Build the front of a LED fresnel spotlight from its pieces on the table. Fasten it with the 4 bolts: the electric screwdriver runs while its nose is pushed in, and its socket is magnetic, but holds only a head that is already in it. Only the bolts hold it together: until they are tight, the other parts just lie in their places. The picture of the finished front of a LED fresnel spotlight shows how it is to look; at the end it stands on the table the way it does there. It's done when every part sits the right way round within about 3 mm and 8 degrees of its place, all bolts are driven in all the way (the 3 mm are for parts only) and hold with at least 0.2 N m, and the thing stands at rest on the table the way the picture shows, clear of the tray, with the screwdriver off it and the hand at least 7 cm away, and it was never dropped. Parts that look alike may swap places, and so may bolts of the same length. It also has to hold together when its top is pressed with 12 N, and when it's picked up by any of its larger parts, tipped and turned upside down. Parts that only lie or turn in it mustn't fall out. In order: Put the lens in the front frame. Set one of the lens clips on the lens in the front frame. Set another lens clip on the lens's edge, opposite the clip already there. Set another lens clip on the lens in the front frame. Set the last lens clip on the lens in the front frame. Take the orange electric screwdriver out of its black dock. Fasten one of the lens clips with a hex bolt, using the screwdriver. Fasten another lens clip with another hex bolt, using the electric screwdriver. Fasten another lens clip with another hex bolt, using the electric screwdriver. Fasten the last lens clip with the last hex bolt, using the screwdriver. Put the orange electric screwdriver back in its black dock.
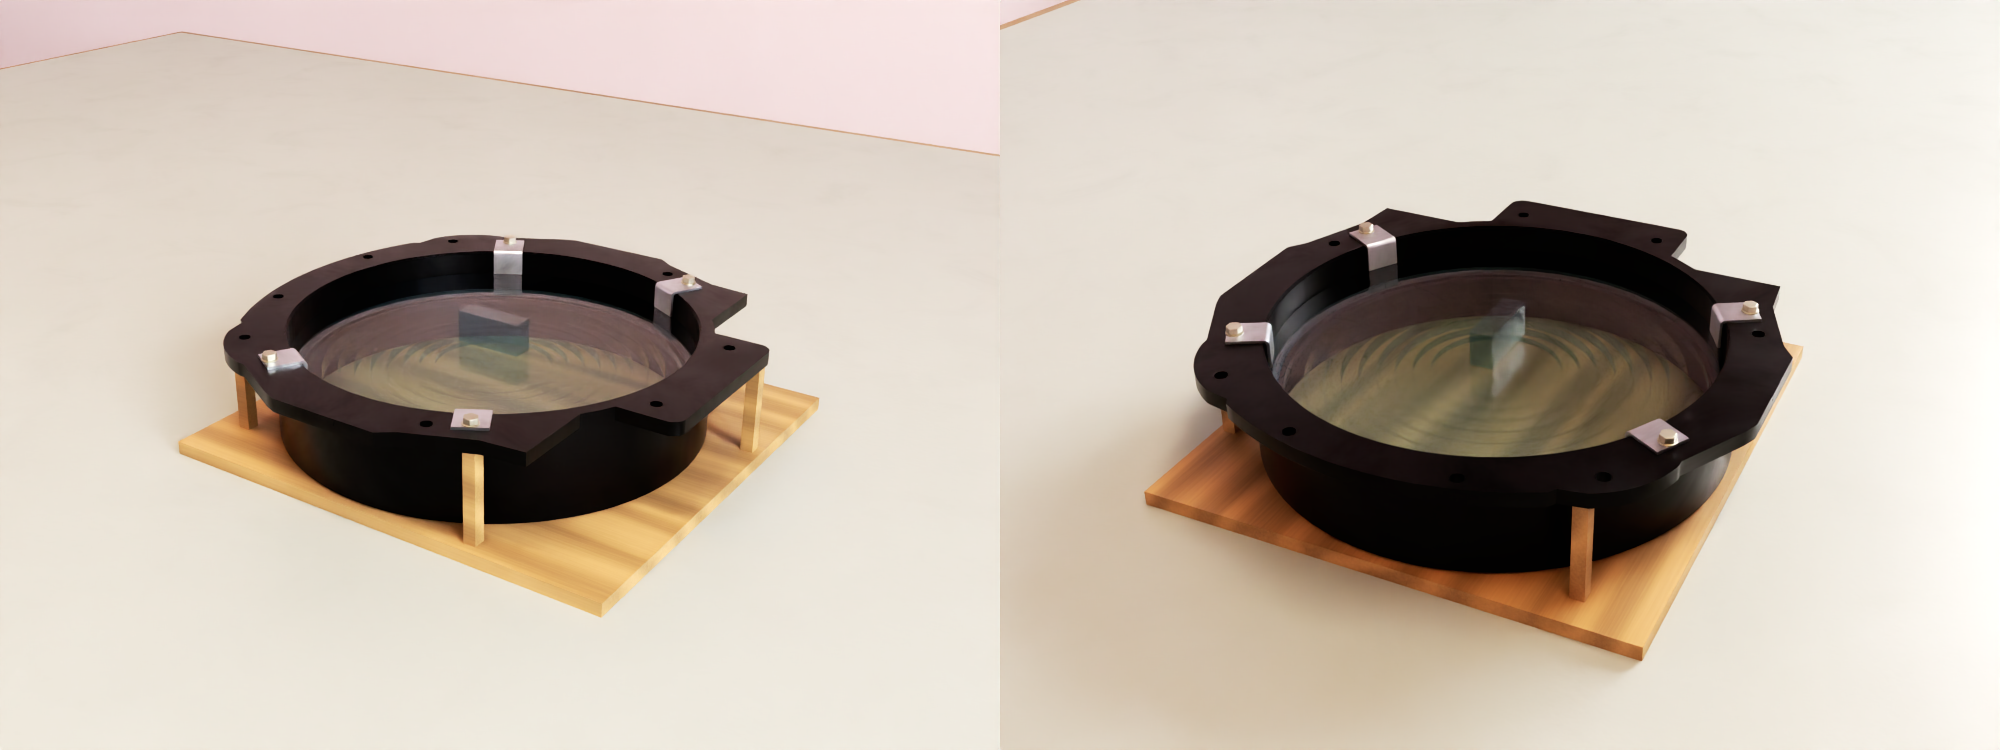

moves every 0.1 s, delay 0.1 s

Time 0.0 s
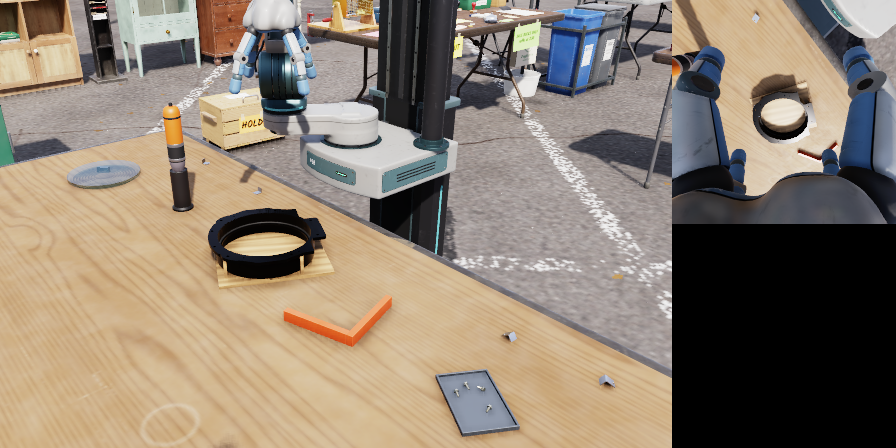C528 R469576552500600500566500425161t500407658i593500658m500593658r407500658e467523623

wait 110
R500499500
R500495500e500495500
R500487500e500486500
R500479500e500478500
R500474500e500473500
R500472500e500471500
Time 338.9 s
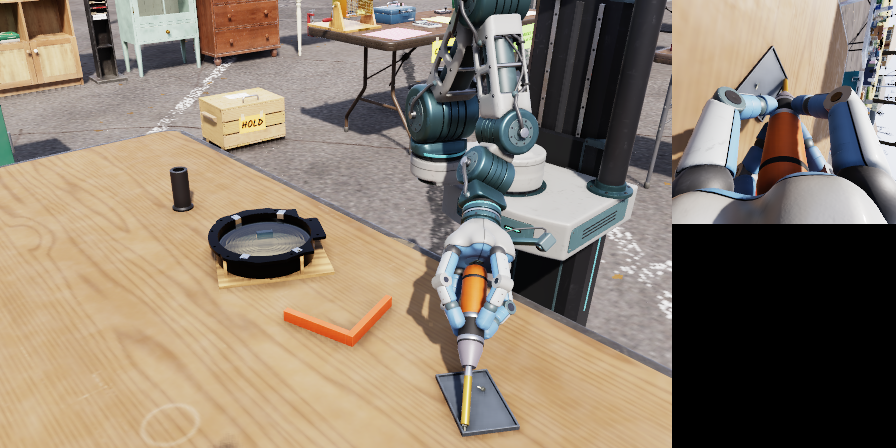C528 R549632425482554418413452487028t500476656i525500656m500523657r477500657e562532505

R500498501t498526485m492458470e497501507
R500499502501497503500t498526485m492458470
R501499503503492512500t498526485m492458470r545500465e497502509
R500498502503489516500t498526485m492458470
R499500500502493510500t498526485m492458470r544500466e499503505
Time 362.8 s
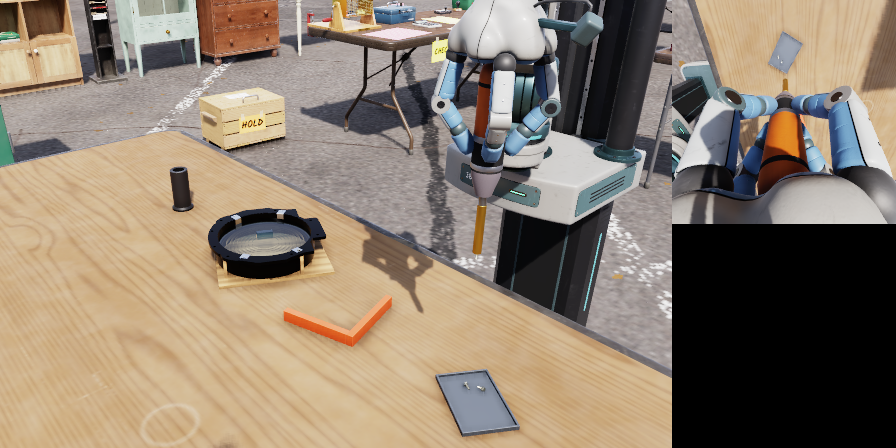C528 R544561413500600500401500512028t500476656i525500656m500523657r477500657e569511479

Rt498527485i464498477m493459472r545498464
Rt498527485i464498477m493459472r545498464
Rt498527485i464498477m493459472r545498464
R498498501500499500500t498527485i464498477m493459472r545498464
R489502508500493500500t498527485i464498477m493459472r545498464
R478507517500485500500t498527485i464498477m493459472r545498464
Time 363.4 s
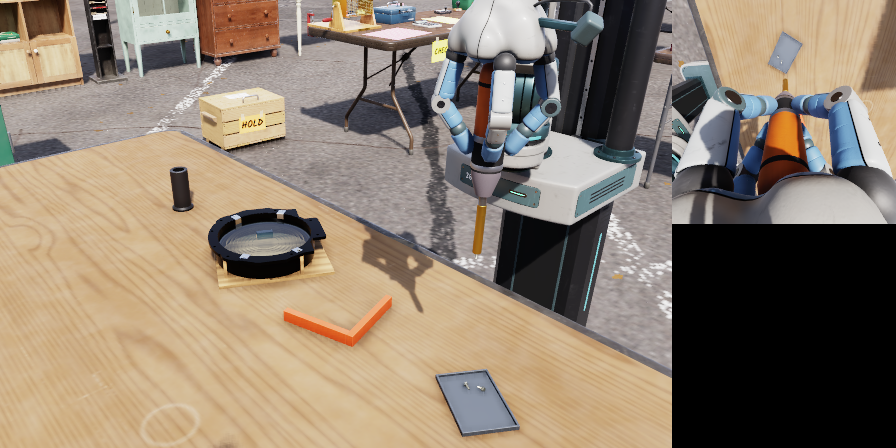C528 R544561413500600500401500512028t500476656i525500656m500523657r477500657e569511479

R468510525500478500500t498527484i464498476m493459471r545498463
R463512529500474500500t498527484i464498476m493459471r545498463
R461513529500473500500t498527484i464498477m493459471r545498464
R461513528500473500500t498527484i464498477m493459471r544498465
R462513528500473500500t498527485i464498477m493459472r544498465
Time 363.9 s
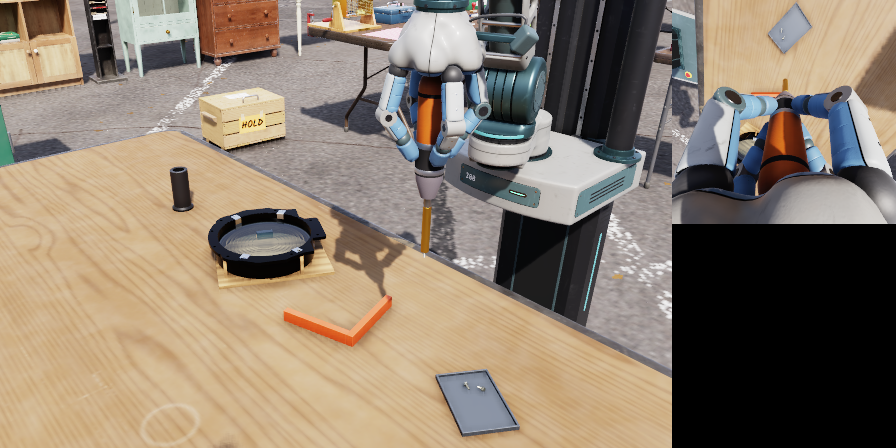C528 R527567425500600500404500472028t500476656i525500656m500523657r478500657e561509489

R462513529500472501500t498527485i464498477m493459472r545498465
R462513530500472501500t498527484i464498476m493459471r545498464
R463513530501472500500t498527484i464498476m493459471r545498464
R463512530501473500500t498527485i464498477m493459472r544498465
R463512529500473500500t498527484i464498476m493459471r544498465
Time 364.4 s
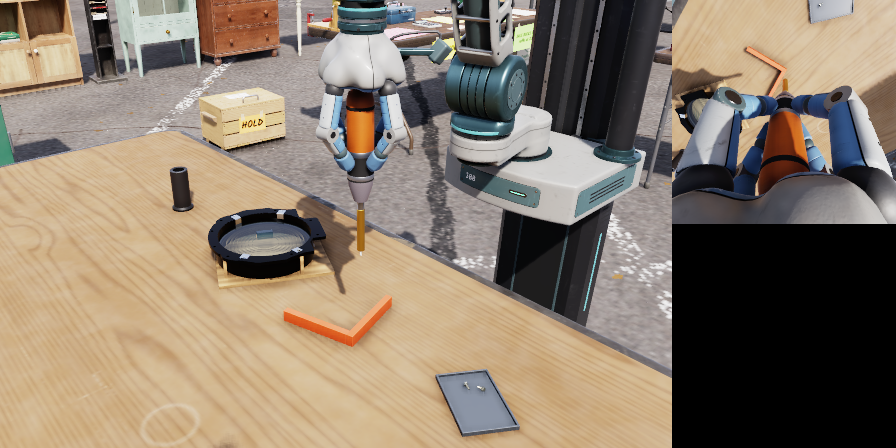C528 R506575440501600500431501428028t500476656i525500656m500523657r478500657e551508497

R463512529500472500500t498527485i464498477m493459472r545498465
R463512529500472501500t498527484i464498476m493459471r545498464
R463513528500472501500t498527485i464498477m493459472r545498465
R464514527500473500500t498527484i464498476m493459471r544498465
R463514527500473500500t498527485i464498477m493459472r544498465
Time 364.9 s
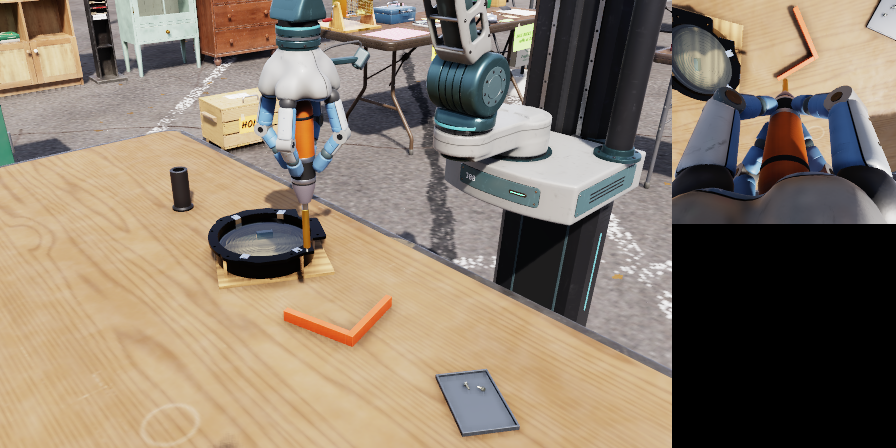C528 R486583456500600500476500403028t500477656i525500656m500523657r478500657e539509504

R463514528500472500500t498527485i464498477m493459472r545498465
R463514528500472501500t498527484i464498476m493459471r545498464
R463513527500473501500t498527484i463498476m493459471r545498464
R467513524500475500500t498527484i463498476m493459471r544498465
R472513521500479500500t498527484i463498476m493459471r544498465
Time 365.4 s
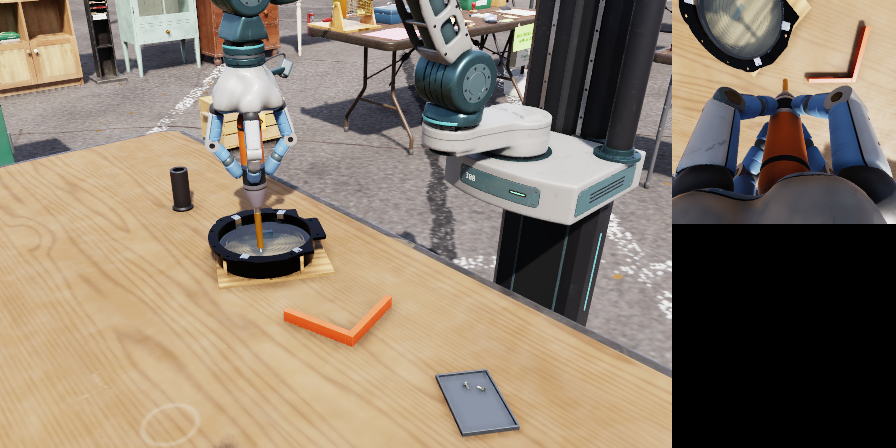C528 R466591470501600500527500404028t500477656i525500656m500523657r478500657e525514509

R482513514500486501500t498527484i464498476m493459471r544498465
R491512507500493501500t498527485i464498477m493459472r544498465
R497508503500497501500t498527485i463498477m493459472r545498465
R499505501t498527484i463498476m493459471r545498464
R500502501t498527484i463498476m493459471r545498464
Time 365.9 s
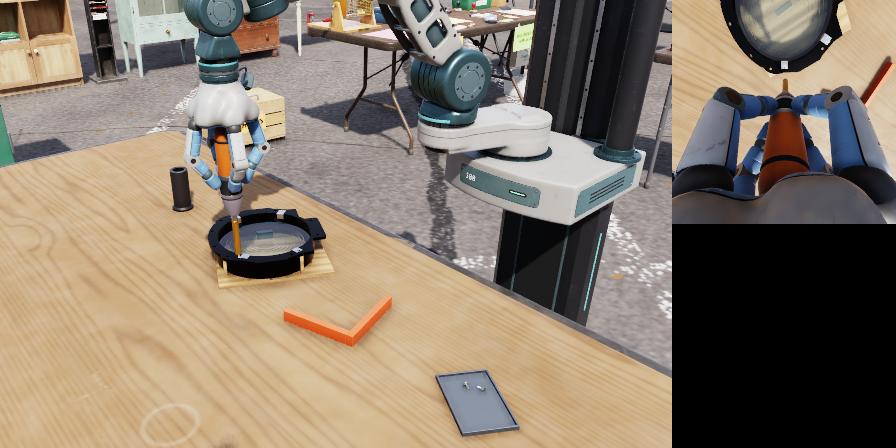C528 R456599477501600500549500413028t500477656i525500656m500523657r478500657e518518512

Rt498527485i463498476m493459471r544498465
Rt498527484i463498476m493459471r544498465
Rt498527484i463498476m493459471r544498464
Rt498527484i463498476m493459471r545498464
Rt498527485i463498476m493459471r544498465
Rt498527485i463498476m493459471r544498466
Rt498527484i463498476m493459471r544498465
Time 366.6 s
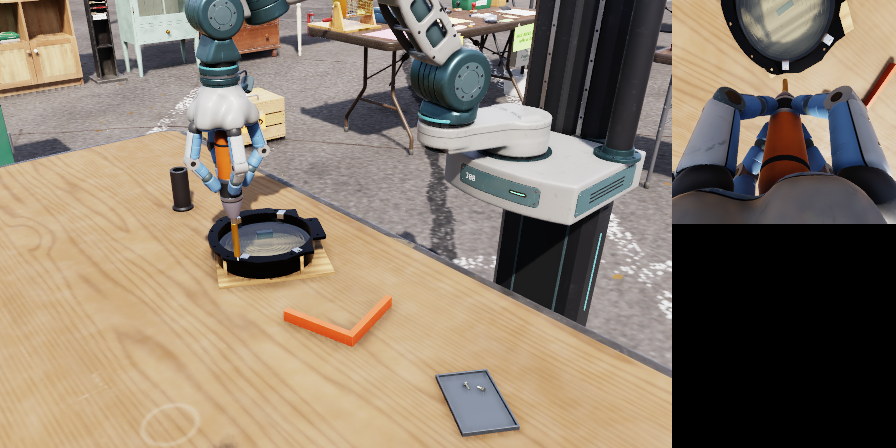C528 R456600477500600500549500413028t500477656i525500656m500523657r478500657e518518512

Rt498527485i463498476m493459471r544498465
Rt498527485i463498476m493459471r544498465
Rt498527485i463498476m493459471r544498465
Rt498527485i463498476m493459471r544498465
Rt498527485i463498476m493459471r544498465
Rt498527485i463498476m493459471r544498465
Rt498527485i463498476m493459471r544498465
Rt498527485i463498476m493459471r544498465
Rt498527485i463498476m493459471r544498465
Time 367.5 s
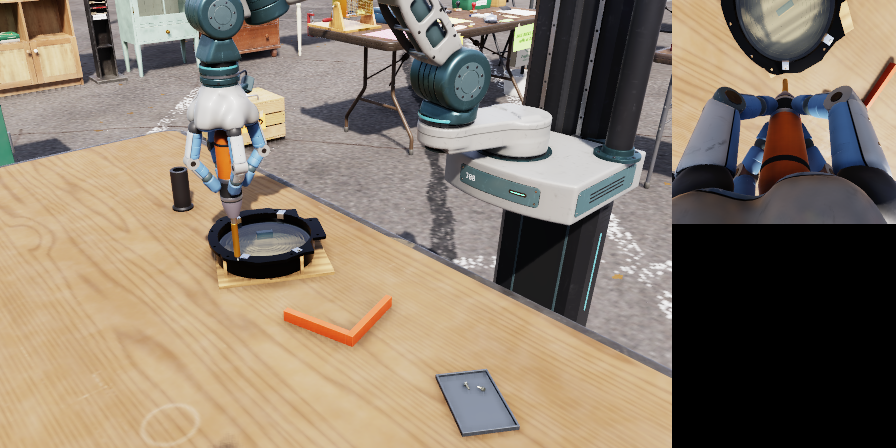C528 R456600477500600500549500413028t500477656i525500656m500523657r478500657e518518512

Rt498527485i463498476m493459471r544498465
Rt498527485i463498476m493459471r544498465
Rt498527485i463498476m493459471r544498465
Rt498527485i463498476m493459471r544498465
Rt498527485i463498476m493459471r544498465
Rt498527485i463498476m493459471r544498465
Rt498527485i463498476m493459471r544498465
Rt498527485i463498476m493459471r544498465
Rt498527485i463498476m493459471r544498465
Rt498527485i463498476m493459471r544498465
Rt498527485i463498476m493459471r544498465
Rt498527485i463498476m493459471r544498465
Rt498527485i463498476m493459471r544498465
Rt498527485i463498476m493459471r544498465
Rt498527485i463498476m493459471r544498465
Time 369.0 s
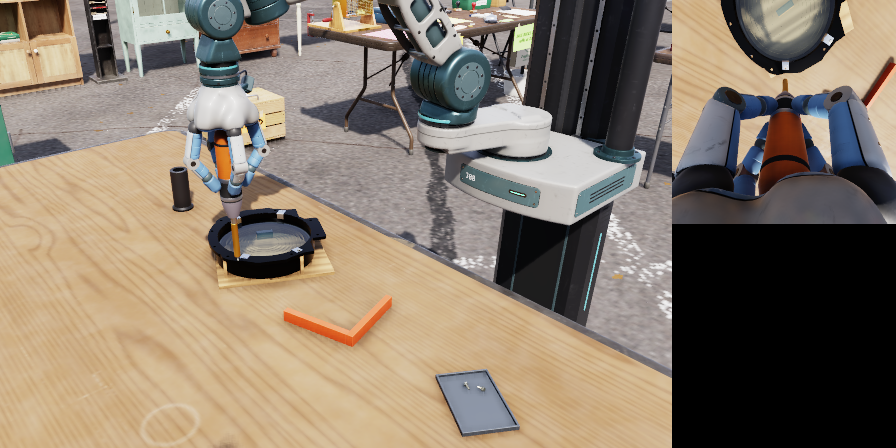C528 R456600477500600500549500413028t500477656i525500656m500523657r478500657e518518512

Rt498527485i463498476m493459471r544498465
Rt498527485i463498476m493459471r544498465
Rt498527485i463498476m493459471r544498465
Rt498527485i463498476m493459471r544498465
Rt498527485i463498476m493459471r544498465
Rt498527485i463498476m493459471r544498465
Rt498527485i463498476m493459471r544498465
Rt498527485i463498476m493459471r544498465
Rt499527485i463498476m493459471r544498465
Rt499527485i463498476m493459471r544498465
Rt499527485i463498476m493459471r544498466
Rt499527485i463498476m493459471r544498466
Rt499527485i463498476m493459471r544498465
Rt499527485i463498476m493459471r544498465
R501498501t499527485i463498476m493459471r544498465
R502499506t499527485i463498476m493459471r544498466
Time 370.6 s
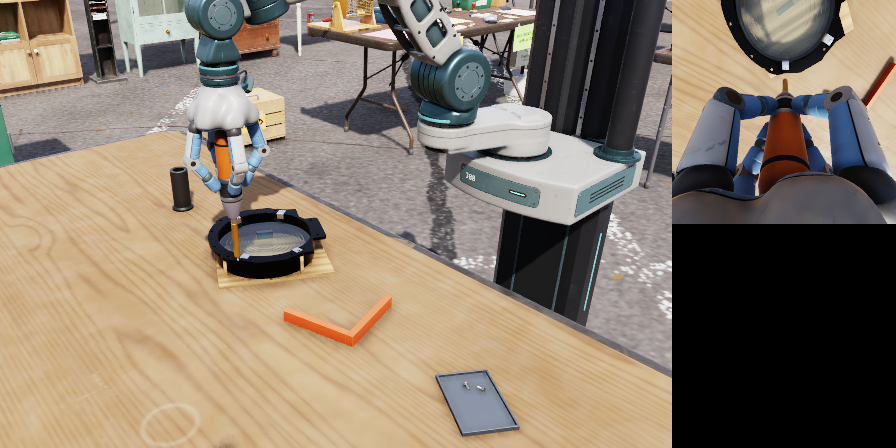C528 R456600477500600500549500413028t500477656i525500656m500523657r478500657e518518512

R504500511t499527485i463498476m493459471r544498466
R505500514t499527485i463498475m493459471r544498465
R504499512t499527485i463498476m493459471r544498465
R502499507t499527485i463498475m493459471r544498465
R501500503t499527485i463498476m493459471r544498466
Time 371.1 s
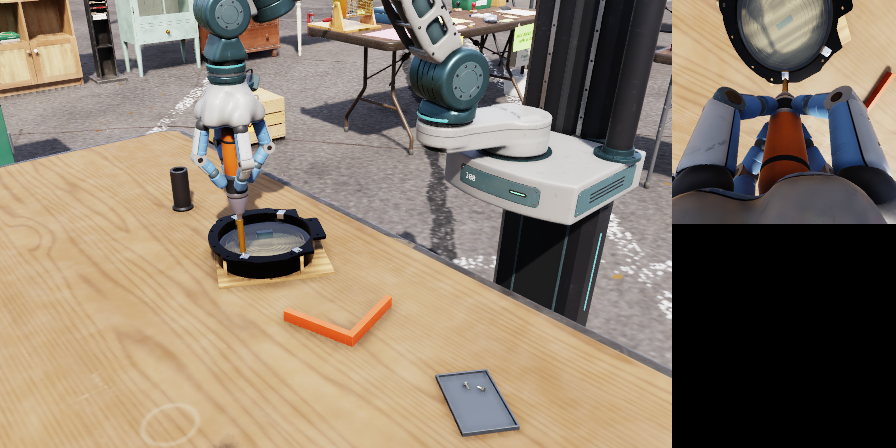C528 R458600482500600500549500413028t500477656i525500656m500523657r478500657e519515515

R501500501t499527485i463498476m493459471r544498466
R501500501t499527485i463498475m493459471r544498465
R500501501t499527485i463498475m493459471r544498465
Rt499527485i463498476m493459471r544498466
Rt499527485i463498476m493459471r544498466
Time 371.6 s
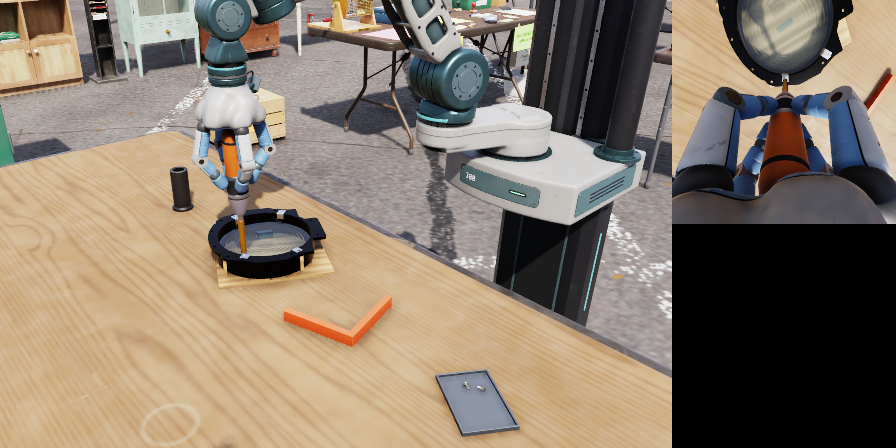C528 R458601483500600500549500413028t500477656i525500656m500523657r478500657e519515516

Rt499527485i463498475m493459471r544498465
Rt499527485i463498475m493459471r544498465
Rt499527485i463498475m493459471r544498465
R501499500t499527485i463498476m493459471r544498466
Rt499527485i463498476m493459471r544498466
Rt499527485i463498476m493459471r544498466
R500500500t499527485i462498475m493459471r544498465
Rt499527485i462498475m493459471r544498465
Rt499527485i462498475m493459471r544498466
Rt499527485i462498475m493459471r544498466
Rt499527485i462498475m493459471r544498466
Rt499527485i462498475m493459471r544498466
Rt499527485i462498475m493459471r544498466
Rt499527485i462498475m493459471r544498466
Rt499527485i462498475m493459471r544498466
Rt499527485i462498475m493459471r544498466
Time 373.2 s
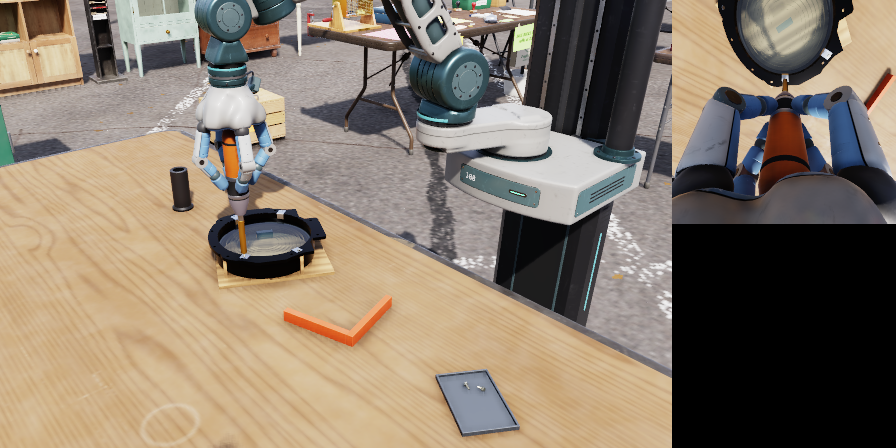C528 R458601483500600500549500413028t500477656i525500656m500523657r478500657e519515516

R500498501t499527485i462498475m493459471r544498466
R500497500t499527485i462498475m493459471r544498466
R500496499t499527485i462498475m493459471r544498466
R500496498t499527485i462498475m493459471r544498466
R500498498t499527485i462498475m493459471r544498466
Rt499527485i462498475m493459471r544498466
R500500500t499527485i462498475m493459471r544498466
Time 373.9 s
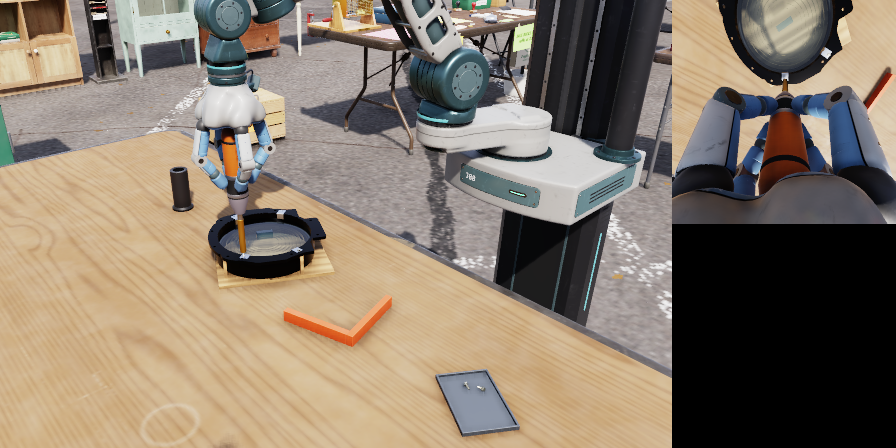C528 R458601482500600500549500413028t500477656i525500656m500523657r478500657e519515515

R500501501t499527485i462498475m493459471r544498466
Rt499527485i462498475m493459471r544498466
R500500500t499527485i462498475m493459471r544498466
Rt499527485i462498475m493459471r544498466
Rt499527485i462498475m493459471r544498466
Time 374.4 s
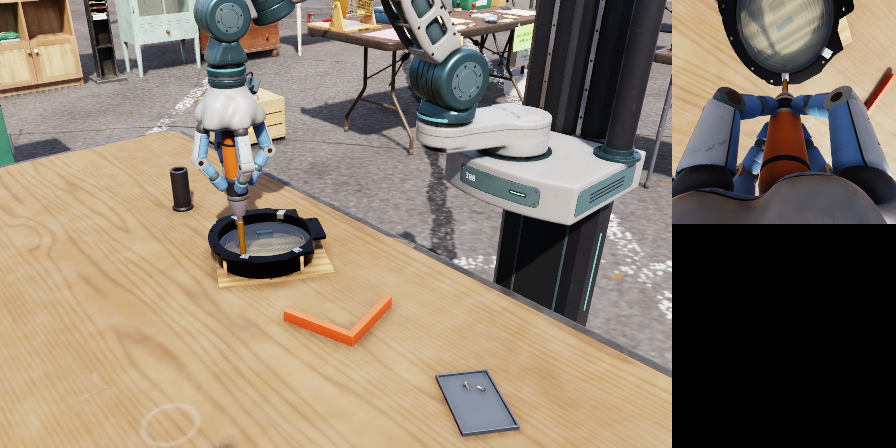C528 R458602483500600500549500413028t500477656i525500656m500523657r478500657e519515515

Rt499527485i462498475m493459471r544498466
Rt499527485i462498475m493459471r544498466
Rt499527485i462498475m493459471r544498466
Rt499527485i462498475m493459471r544498466
Rt499527485i462498475m493459471r544498466
R500499500t499527485i462498475m493459471r544498466
Rt499527485i462498475m493459471r544498466
R500499500t499527485i462498475m493459471r544498466
R500500500t499527485i462498475m493459471r544498466
R500501500t499527485i462498475m493459471r544498466
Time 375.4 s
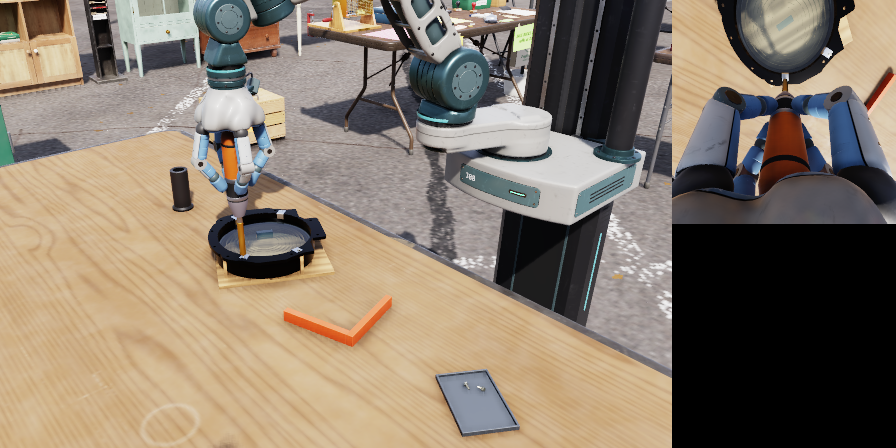C528 R458602482500600500549500413028t500477656i525500656m500523657r478500657e519516515

Rt499527485i462498475m493459471r544498466
Rt499527485i462498475m493459471r544498466
Rt499527485i462498474m493459470r544498465
Rt499527485i462498475m493459471r544498466
Rt499526485i462498475m493459471r544498466
Rt499526485i462498475m493459471r544498466
R501500500t499527485i462498474m494459470r544498465
R501502500t499527486i462498475m494459471r544498466
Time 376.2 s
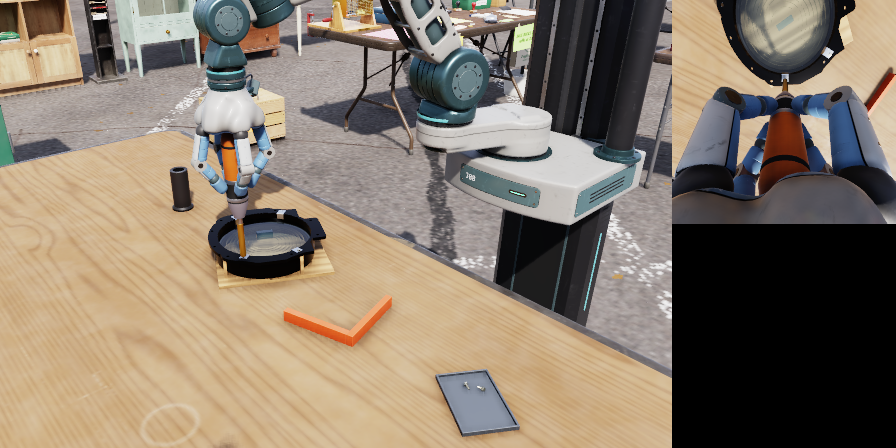C528 R458603482500600500549500413028t500477656i525500656m500523657r478500657e519516515

R500504500t499526485i462498474m494459470r544498466
R500505500t499526485i462498474m494459470r543498466
Rt499527485i462498474m494459470r544498466
Rt499526485i462498474m494459470r544498466
Rt499526486i462498475m494459471r543498467
